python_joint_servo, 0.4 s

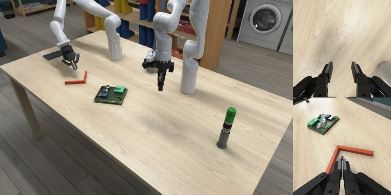R joints -75 65 -56 118 -1 35 94, 417 -335 85, 20 77 -60, 89 -39 -21, 2. L joints -15 6 -13 122 1 52 61, 352 342 205, 1 -1 -100, -86 -51 0, 43. Camera 1103 898 831, -60 -52 -61, -66 75 0
right.servo_j([-1.317, 1.130, -0.973, 2.055, -0.019, 0.611, 1.647])
right.gripper.move(0.002)
left.servo_j([-0.270, 0.102, -0.230, 2.124, 0.013, 0.907, 1.070])
left.gripper.move(0.043)

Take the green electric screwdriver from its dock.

right.servo_j([-1.177, 1.369, -1.075, 2.022, 0.010, 0.583, 1.766])
right.gripper.move(0.000)
left.servo_j([-0.458, 0.090, -0.095, 2.028, 0.003, 1.021, 1.398])
left.gripper.move(0.045)
